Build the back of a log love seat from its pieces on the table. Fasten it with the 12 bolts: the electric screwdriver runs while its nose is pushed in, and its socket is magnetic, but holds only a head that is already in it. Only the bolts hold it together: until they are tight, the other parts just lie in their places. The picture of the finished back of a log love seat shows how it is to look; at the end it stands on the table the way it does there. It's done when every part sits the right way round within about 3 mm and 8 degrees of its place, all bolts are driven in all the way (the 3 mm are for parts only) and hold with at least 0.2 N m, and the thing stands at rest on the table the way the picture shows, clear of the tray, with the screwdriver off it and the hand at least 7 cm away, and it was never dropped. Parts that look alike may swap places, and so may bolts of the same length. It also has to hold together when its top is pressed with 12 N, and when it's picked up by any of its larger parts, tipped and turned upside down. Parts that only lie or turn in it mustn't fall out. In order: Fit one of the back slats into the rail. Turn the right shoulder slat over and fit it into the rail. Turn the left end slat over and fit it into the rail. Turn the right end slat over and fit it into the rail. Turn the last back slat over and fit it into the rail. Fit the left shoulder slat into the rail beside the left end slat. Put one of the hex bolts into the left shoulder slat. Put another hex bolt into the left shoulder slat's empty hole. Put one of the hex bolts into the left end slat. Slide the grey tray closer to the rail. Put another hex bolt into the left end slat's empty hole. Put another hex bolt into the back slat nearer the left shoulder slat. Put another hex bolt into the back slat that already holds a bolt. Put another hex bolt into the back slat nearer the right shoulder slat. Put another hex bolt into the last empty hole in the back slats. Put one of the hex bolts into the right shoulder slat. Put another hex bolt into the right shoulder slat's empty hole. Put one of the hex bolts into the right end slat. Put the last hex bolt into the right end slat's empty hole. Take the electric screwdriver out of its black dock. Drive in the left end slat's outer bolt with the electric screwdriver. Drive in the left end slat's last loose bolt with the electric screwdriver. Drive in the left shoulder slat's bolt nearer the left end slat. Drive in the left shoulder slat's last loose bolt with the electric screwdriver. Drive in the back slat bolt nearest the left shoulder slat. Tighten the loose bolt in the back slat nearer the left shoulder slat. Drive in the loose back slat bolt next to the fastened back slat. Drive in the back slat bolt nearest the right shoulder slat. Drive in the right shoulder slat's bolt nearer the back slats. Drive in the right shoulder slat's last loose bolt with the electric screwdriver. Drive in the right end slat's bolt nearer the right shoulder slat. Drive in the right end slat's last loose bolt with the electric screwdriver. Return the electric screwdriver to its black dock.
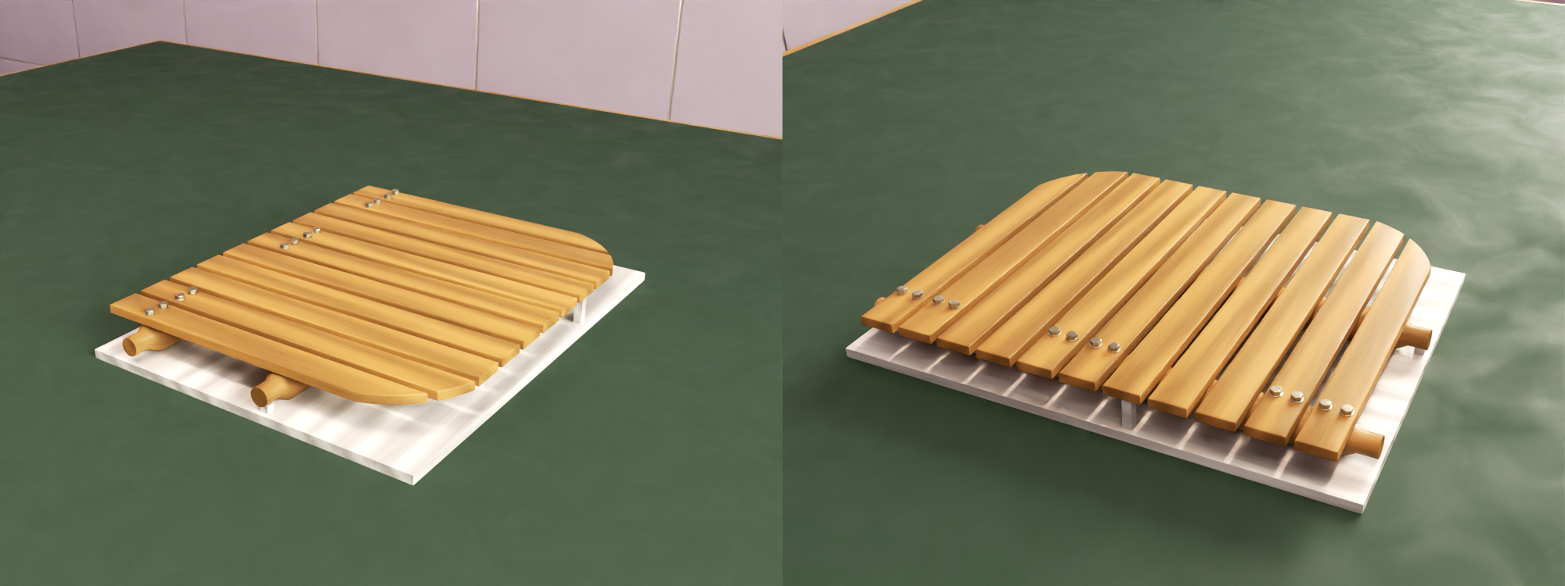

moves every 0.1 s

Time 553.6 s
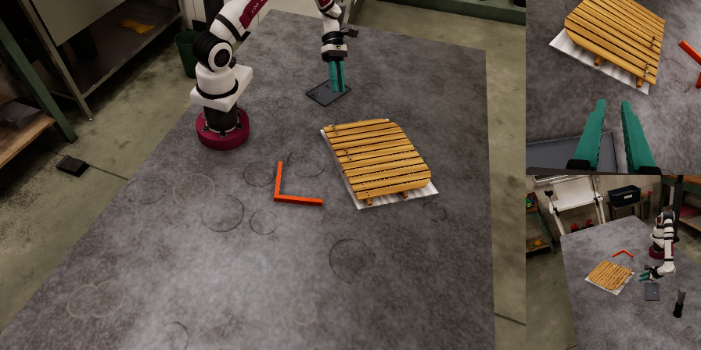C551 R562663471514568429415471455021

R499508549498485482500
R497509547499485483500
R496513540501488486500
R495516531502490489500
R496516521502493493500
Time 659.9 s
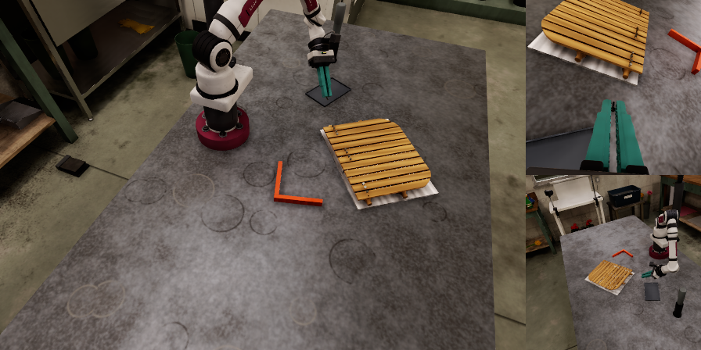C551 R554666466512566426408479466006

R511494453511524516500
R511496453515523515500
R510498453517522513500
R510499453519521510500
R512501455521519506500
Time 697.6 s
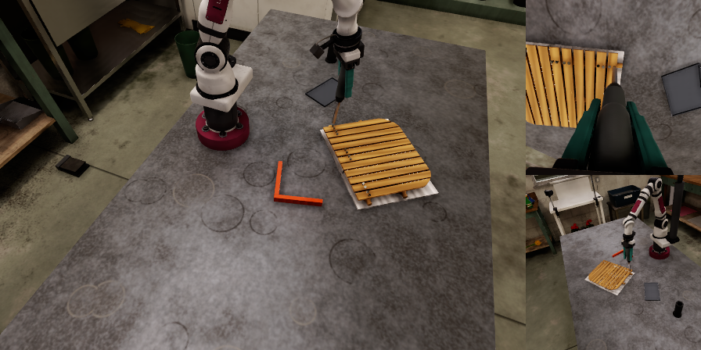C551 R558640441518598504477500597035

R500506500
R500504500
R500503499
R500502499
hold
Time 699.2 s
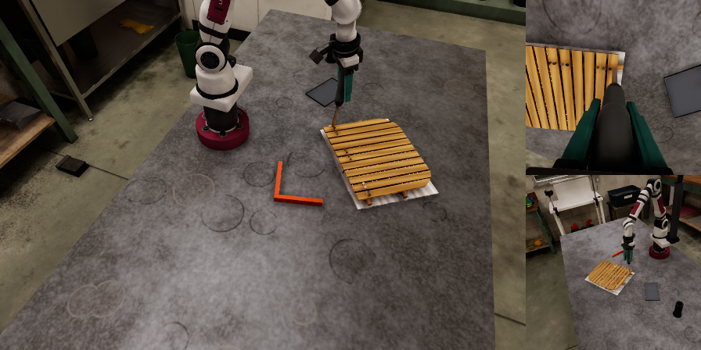C551 R559643441518598504477500597035

R500503500
R500504499
hold
hold
R499503500
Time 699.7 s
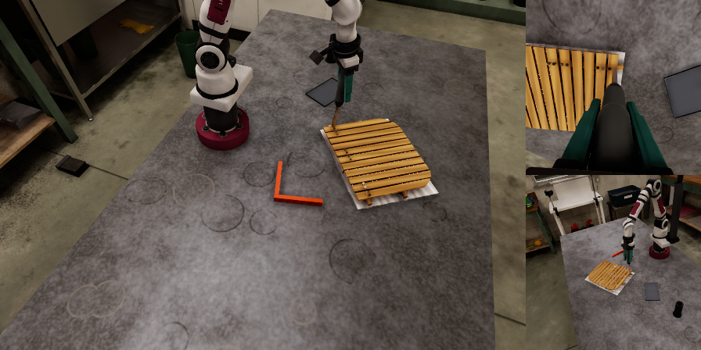C551 R559644441518598505477500597035

hold
hold
hold
hold
hold
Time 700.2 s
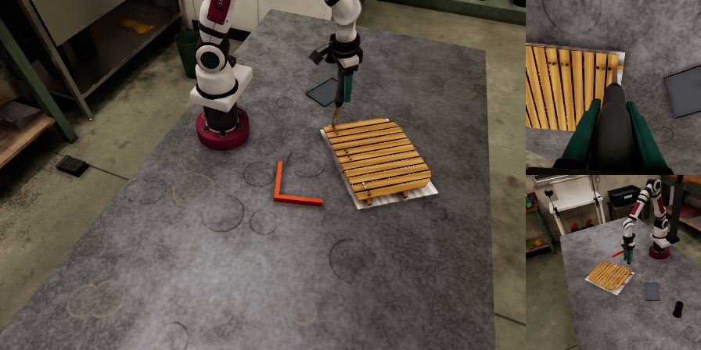C551 R559644441518598504477500597035

R500503500
R500504500
hold
hold
hold
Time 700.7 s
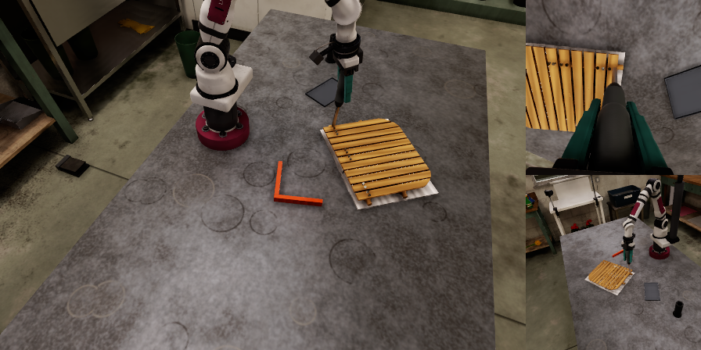C551 R559644441518598504477500597035

R499503499
R499504499
hold
hold
hold
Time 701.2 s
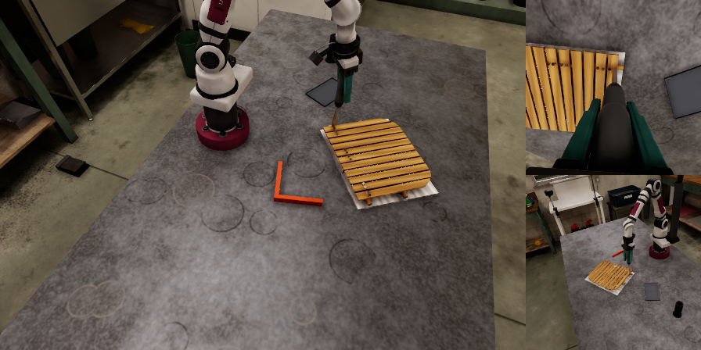C551 R559644441518598505477500597035

R499504500
hold
hold
R499504499
hold
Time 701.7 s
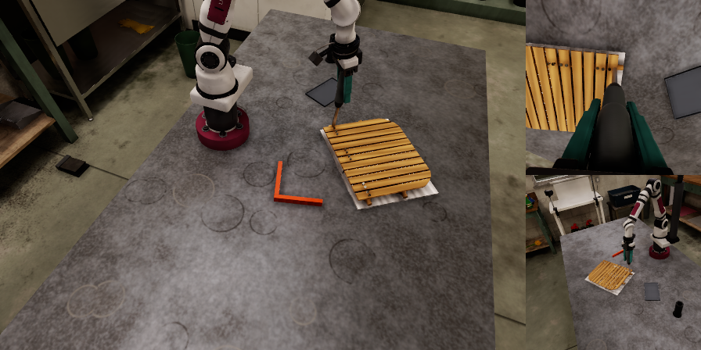C551 R558645441519598504477500597035

R499504500
hold
R499505500
hold
hold
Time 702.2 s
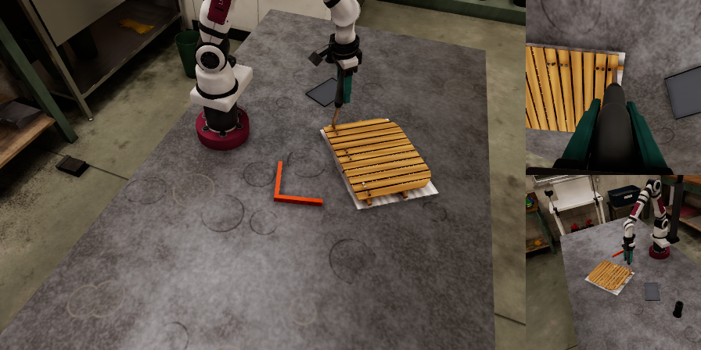C551 R558645441519598504477500597035

R500505499
hold
R500505500
hold
hold
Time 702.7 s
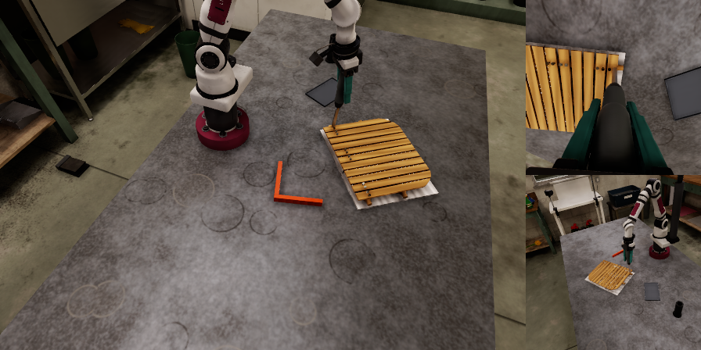C551 R559645441518598504477500597035

hold
R499505499500501500500
hold
hold
hold
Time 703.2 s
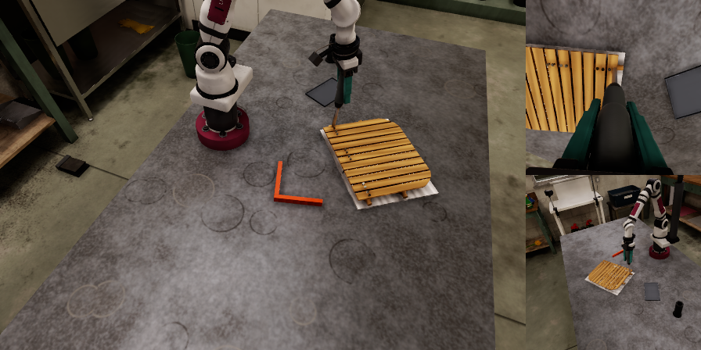C551 R559645441518598504478500598035

hold
hold
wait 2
R500505500
R501502500499500501500
R503500500499500502500
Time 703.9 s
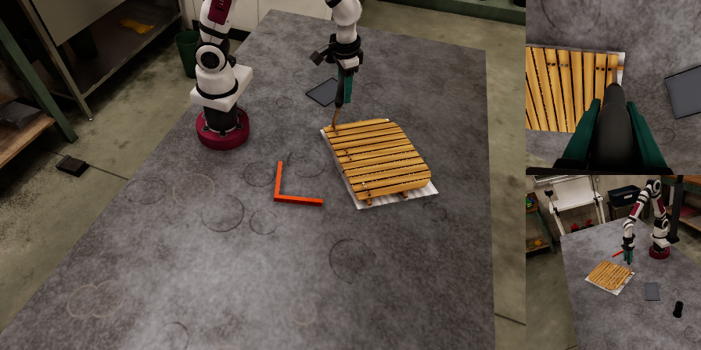C551 R559644441517598504478500598035

R505499501499500503500
R507500501499500504500
R507501502499500504500
R507502502499500504500
R508502502499500504500
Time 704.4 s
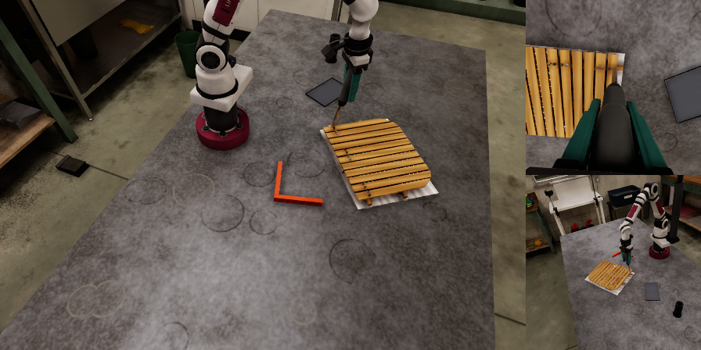C551 R562644442506600501478500598035

R508502502499500504500
R508503502499500504500
R508503502499500504500
R508503502499500504500
R507503502500500503500
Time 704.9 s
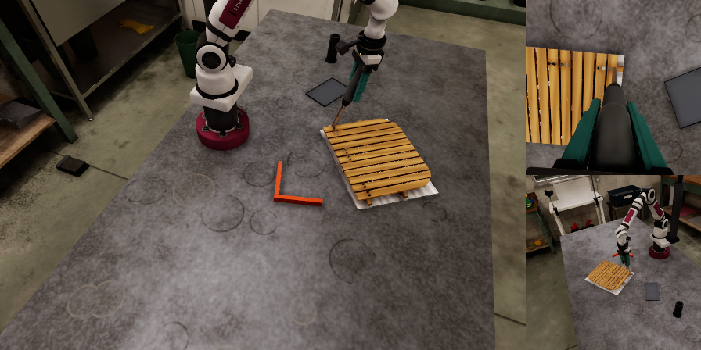C551 R566645443493600498478500598035

R507503502500500503500
R508503503499500504500
R508503502500500504500
R507503502500500503500
R506503501500501503500
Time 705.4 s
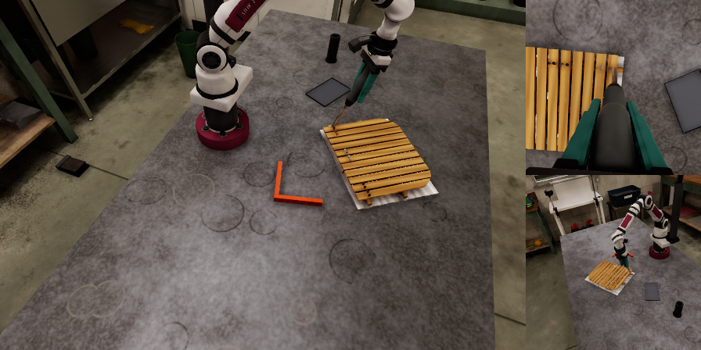C551 R569647444482598495478501597035

R506503501500501503500
R505503501500500502500
R503502501500500502500
R502500500
R500498500
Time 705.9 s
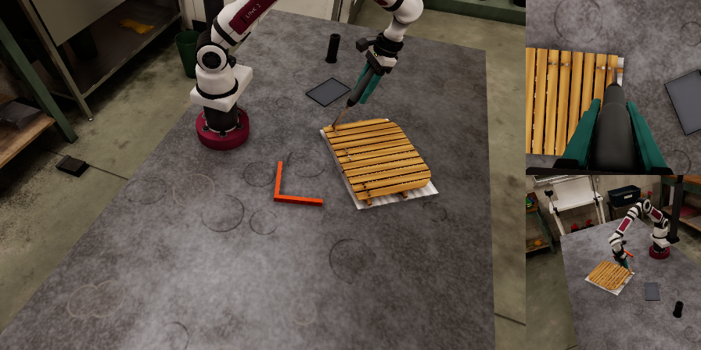C551 R570647444477597494478500598035

R500494500500500500500
R500490500500500500500
R500486500500500499500
R498484499501500498500
R495488498502500495500
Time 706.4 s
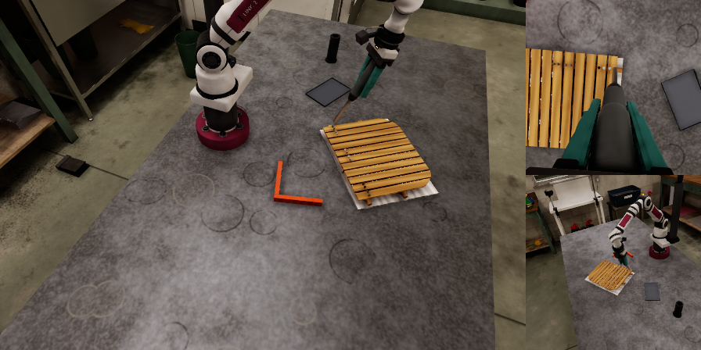C551 R570641444480598496478500598035

R491492497502500491500
R488491495503500487500
R485489494503500485500
R484488493503500484500
R484489493503500485500
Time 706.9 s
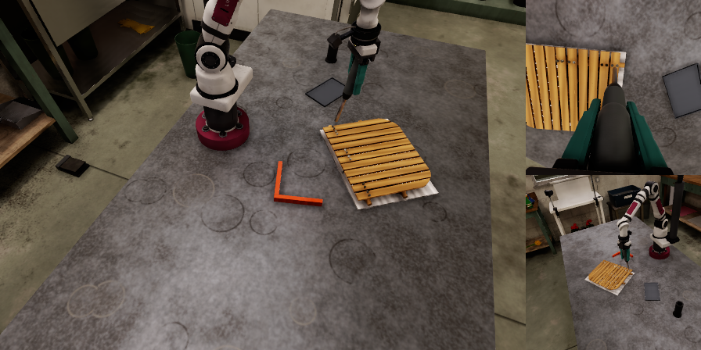C551 R562637440508600501478501598035

R486490493503500488500
R489492494502499491500
R494495497501499495500
hold
hold
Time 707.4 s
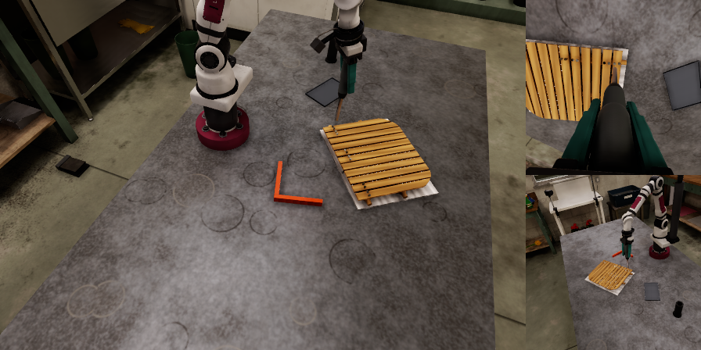C551 R559634439520598504478501597035

hold
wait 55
R500500500
R499502499
R499505499
R499509500
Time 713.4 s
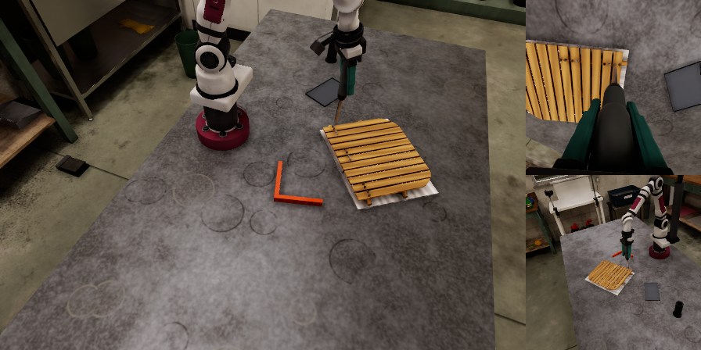C551 R558636438520598504477501597035

R499512500
R499511499
R500508499
R500505500
R500503500
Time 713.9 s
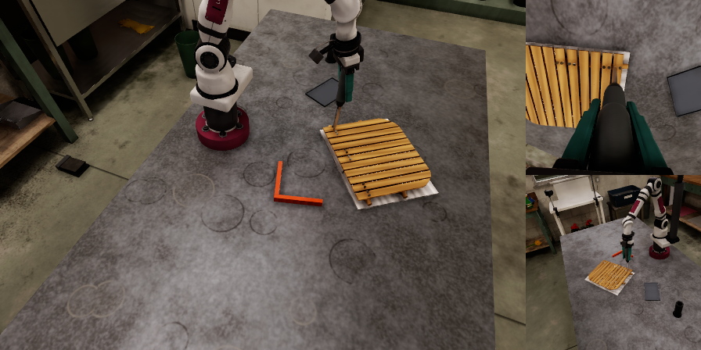C551 R558641438520598504477501597035

R500502500
R500502499
R500502500
hold
R499501501
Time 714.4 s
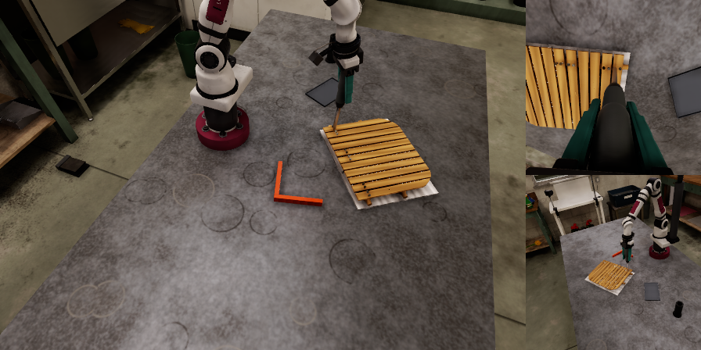C551 R558642438520598504478501597035

R499501501
hold
R500502500
hold
R500503500
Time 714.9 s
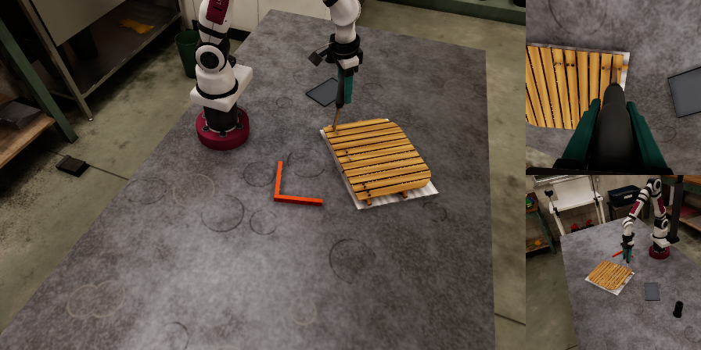C551 R558643438520598504478501597035

hold
R500503499
hold
R500503499
hold
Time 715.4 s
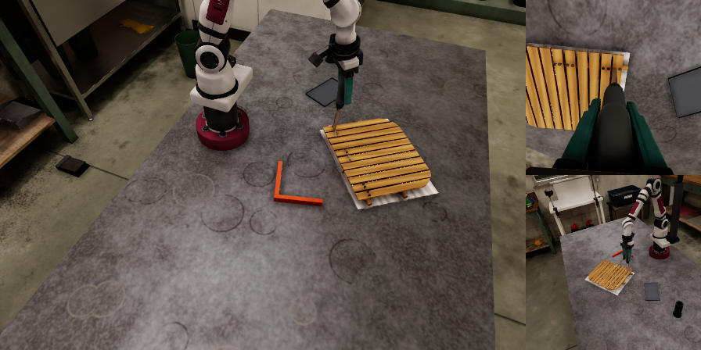C551 R558643438520598504478500597035

R500503500
R499504500
hold
hold
hold
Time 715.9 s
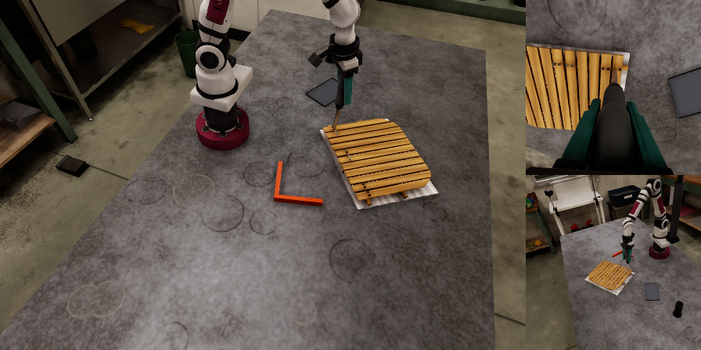C551 R558644438520598504478500597035

hold
hold
hold
hold
hold
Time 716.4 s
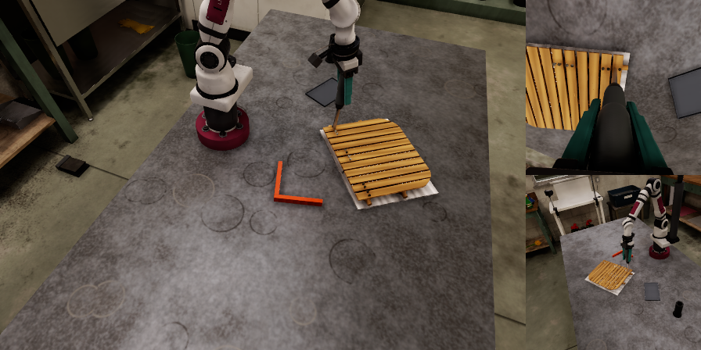C551 R558644438520598504478500597035

R500504499
hold
hold
R499503500
hold
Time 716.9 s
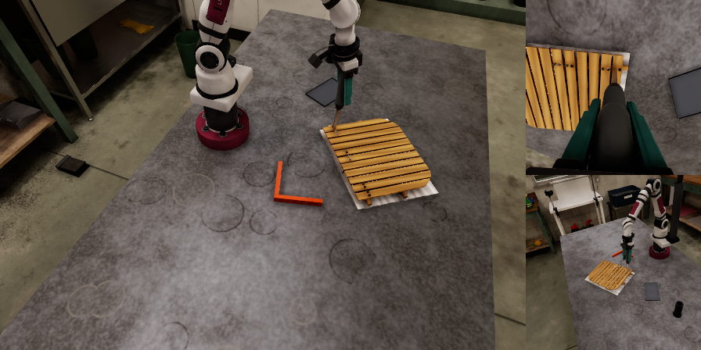C551 R558644438520598504478500597035

R500503500
hold
R500504500
hold
hold
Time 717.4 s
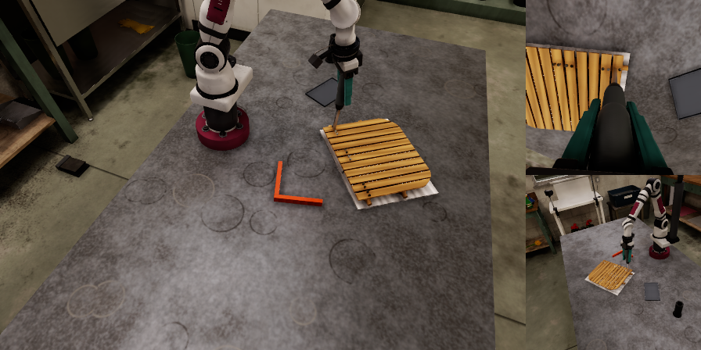C551 R558644438520598504478500597035

hold
hold
R499504500
hold
R500504500
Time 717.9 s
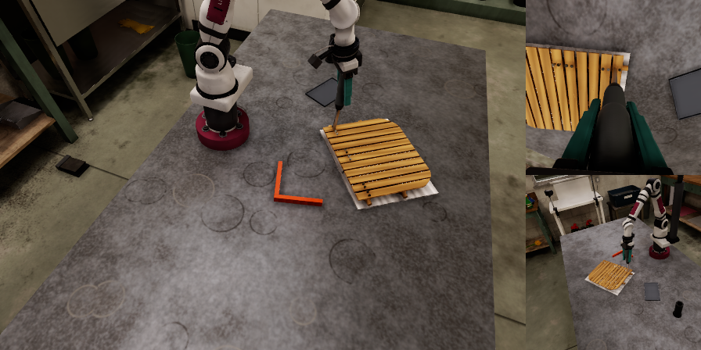C551 R558644438520598504477501597035

hold
hold
R499504500
R499505500
hold
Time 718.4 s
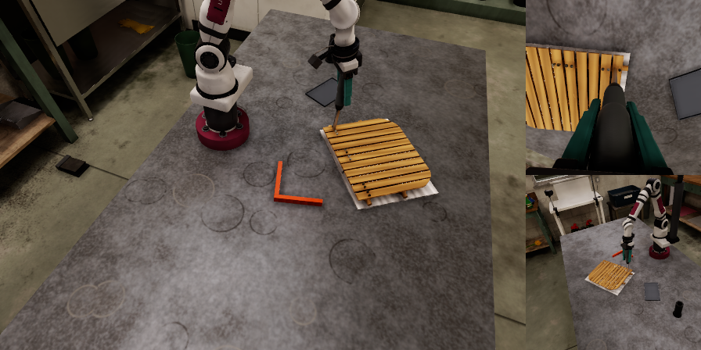C551 R558645438520598504477501597035

hold
hold
R499505500
hold
hold
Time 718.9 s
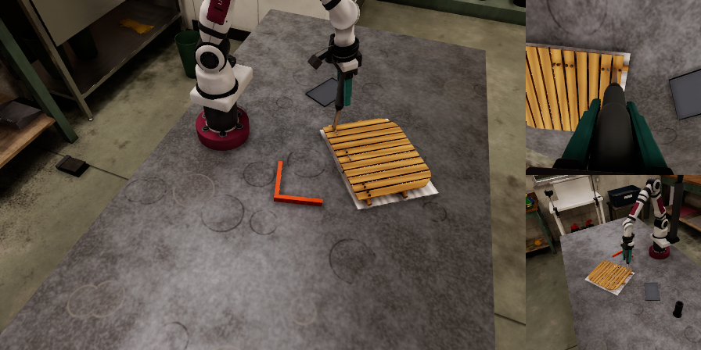C551 R558645438520598504477501597035

hold
hold
hold
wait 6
R501503500500500501500
R503500501500501502500
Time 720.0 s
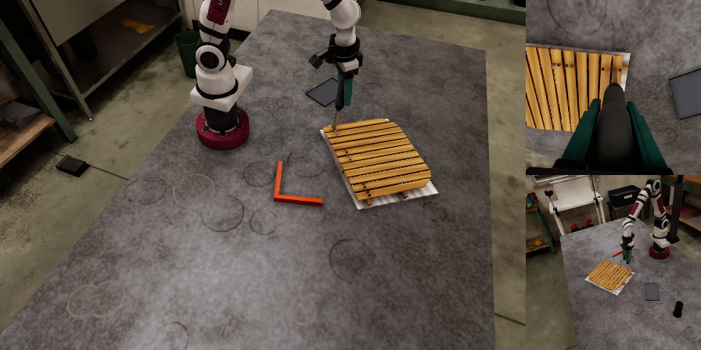C551 R559644438519598504478500597035

R505499501499501503500
R506500501499500504500
R507501502499500504500
R507502503499500504500
R508502503499500505500
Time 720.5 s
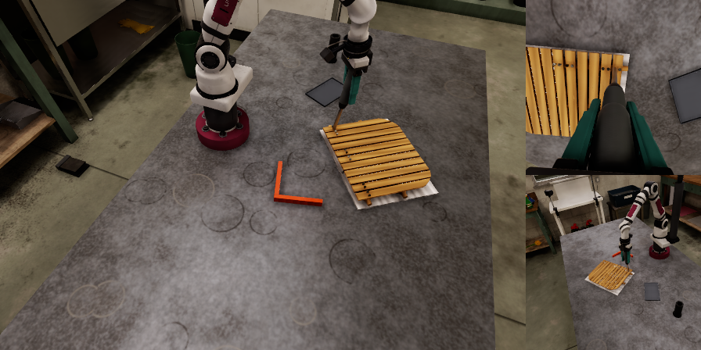C551 R562644439508600501478501598035

R508502502499500504500
R508502502500500504500
R508503501500500504500
R508503502499500504500
R507503502499500504500
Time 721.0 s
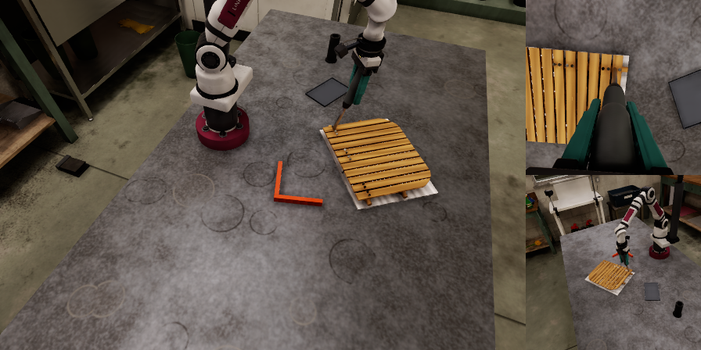C551 R565645440495600498478501598035

R507503502499500504500
R507503503499500504500
R508503503499500504500
R508503502500500504500
R507503502500500503500
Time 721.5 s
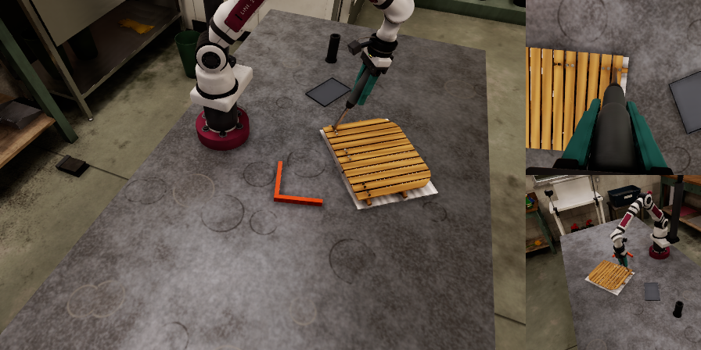C551 R568646441485599495478501597035

R506503502500500503500
R505503502500500502500
R504502501500500502500
hold
R501498500501500500500
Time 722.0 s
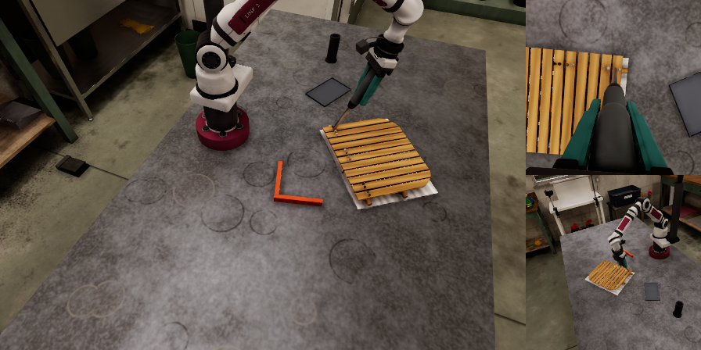C551 R570647441478597494477501597035

R500495500
R500491500
R499487500
R498485499500500498500
R495487497501500495500
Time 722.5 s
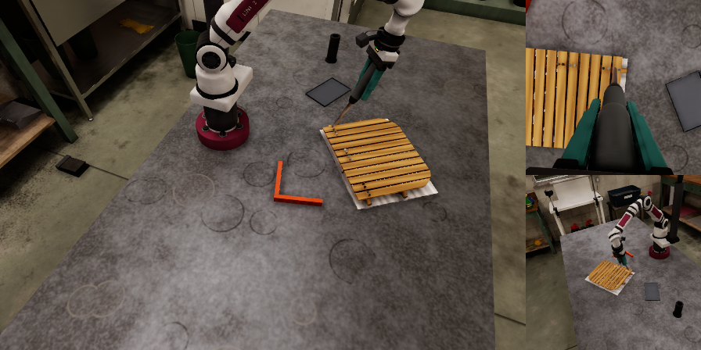C551 R570642441480598495477501597035

R492491495502500492500
R489492493503500489500
R487490491504500486500
R485489490504500484500
R485489490503500485500
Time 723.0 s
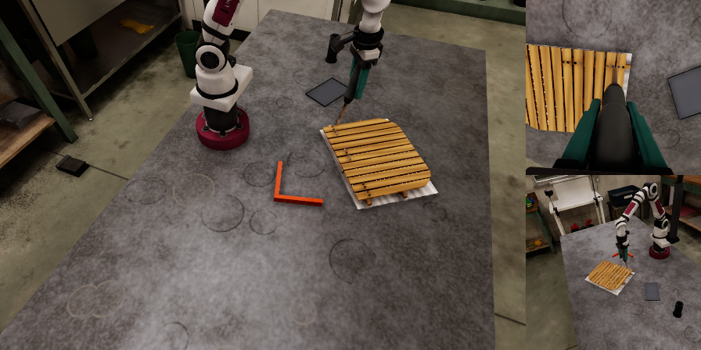C551 R564638437504600501477500597035

R487491492503500488500
R490492495502500491500
R495495497501500495500
R498498499
hold
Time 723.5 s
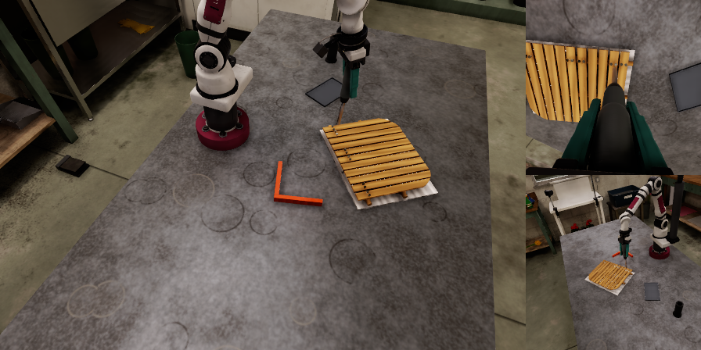C551 R559635434519598504478500597035

hold
hold
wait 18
R500501500
R499504500
R498509500
